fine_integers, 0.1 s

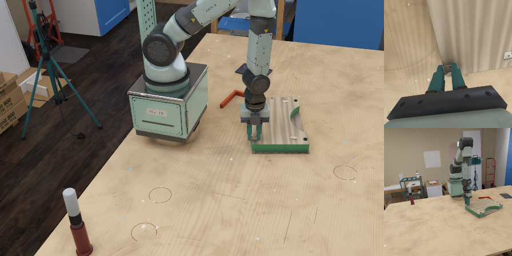R 310 -19 818, 1 0 -100, 96 28 1, 21. Camera 557 -1236 1749, -30 76 -58, 94 34 -5
30987,-1851,81848,18858,25066,106,2064

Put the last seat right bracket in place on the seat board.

30999,-1853,81647,18901,25122,24,0
